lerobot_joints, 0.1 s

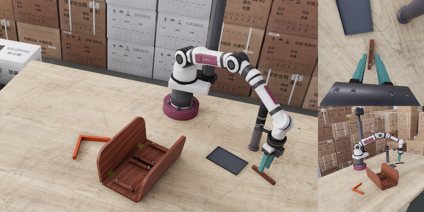R joints -52 62 58 -21 76 -22, 317 405 46, -6 -7 -100, -79 62 0, 26. Camera 1606 226 1195, -79 -16 -59, -25 97 7
{"j1.pos": -51.8, "j2.pos": 62.2, "j3.pos": 58.2, "j4.pos": -21.3, "j5.pos": 76.3, "j6.pos": -21.6, "grip.pos": 33}

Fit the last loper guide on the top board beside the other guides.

{"j1.pos": -51.8, "j2.pos": 62.9, "j3.pos": 57.6, "j4.pos": -21.3, "j5.pos": 76.3, "j6.pos": -21.6, "grip.pos": 33}
